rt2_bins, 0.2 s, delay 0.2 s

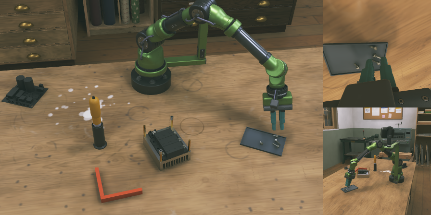R 389 407 67, 26 11 -96, 24 95 18, 16. Camera 1372 -139 1070, -74 10 -66, 13 99 0

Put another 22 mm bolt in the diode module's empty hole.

0 131 127 128 125 113 150 212
